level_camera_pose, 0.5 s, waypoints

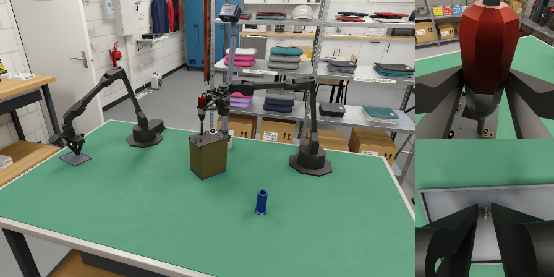R -695 730 1261, 1 100 2, 84 0 -55, 12. L -24 425 1134, -70 29 -66, -69 -1 73, 33. Camera 1507, 0 45 89, 100 0 0
R326683565501600502584500445012 L494606534430529434431499573033

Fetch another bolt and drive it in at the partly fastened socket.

R327678566501600501570501429014 L494606534430529434431499573022
